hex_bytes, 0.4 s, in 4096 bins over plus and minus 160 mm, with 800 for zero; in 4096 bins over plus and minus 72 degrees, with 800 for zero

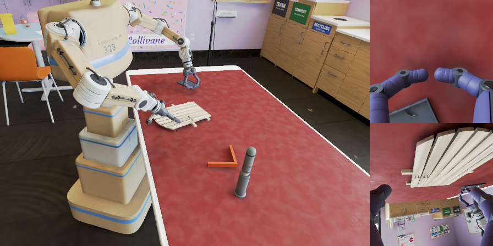R -37 652 1045, 42 65 64, -73 -18 66, 110, tips 0 -64 146, 0 63 147. L 101 724 1506, 29 91 -31, -90 16 -40, 7, tips 0 12 130, 0 -11 131. Base. Camera 758, 3 56 83, 100 -6 0

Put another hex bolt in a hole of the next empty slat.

80080080080080080020C8008008008008008003FF5876D87BC64686DF11800800800800800800800800800
